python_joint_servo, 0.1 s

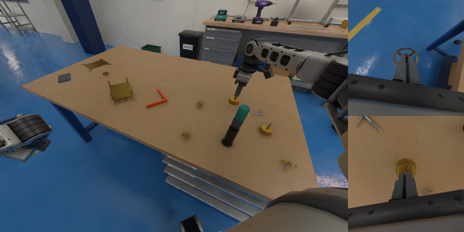R joints 83 57 -87 52 89 -85 141, 514 -502 125, 0 0 -100, -57 82 0, 4. L joints 72 52 -91 100 32 -92 121, 516 368 100, 39 60 -70, 89 -44 12, 4. Torso joints 386. Base. Head -20 45. Camera 117 -27 502, 67 -24 -71, -34 -94 0
right.servo_j([1.440, 0.987, -1.511, 0.912, 1.545, -1.485, 2.454])
right.gripper.move(0.004)
left.servo_j([1.250, 0.903, -1.592, 1.739, 0.566, -1.607, 2.103])
left.gripper.move(0.004)
torso.move(0.386)
base.move(0.000, 0.000, 0.000)
head.move(-0.342, 0.787)

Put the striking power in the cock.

right.servo_j([1.448, 0.990, -1.509, 0.916, 1.543, -1.494, 2.457])
right.gripper.move(0.000)
left.gripper.move(0.000)
head.move(-0.340, 0.787)
